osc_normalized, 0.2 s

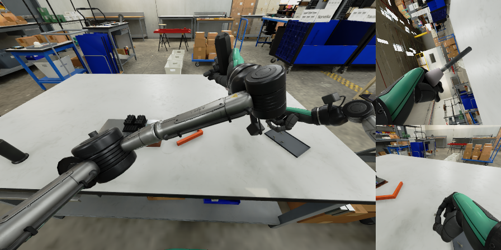R 571 -312 75, -8 59 -80, 99 14 1, 0, tips 18 38 107, 19 51 108, 6 43 70, -10 41 63, -22 39 57. L 581 -52 281, 67 68 -30, -74 65 -17, 0, tips 16 -63 116, 22 -47 118, 4 -31 116, -9 -36 73, -23 -36 70. Base. Head 2 29. Camera 200 2 434, 73 2 -69, 3 -100 -1

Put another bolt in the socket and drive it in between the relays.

[0.008, 0.116, 0.037, 0.205, 0.028, 0.047, 0.99, 0.000, 0.000, 0.000, 0.000, 0.000, 0.000, 0.000, 0.000, 0.000, 0.000, 0.000, 0.000, 0.000, 0.000, 0.000, 0.000, 0.000, 0.000, 0.000, 0.000, 0.000, 0.99, 0.000, 0.000, 0.000, 0.000, 0.000, 0.000, 0.000, 0.000, 0.000, 0.000, 0.000, 0.000, 0.000, 0.000, 0.000, 0.000, 0.000, 0.000, 0.000, 0.000]
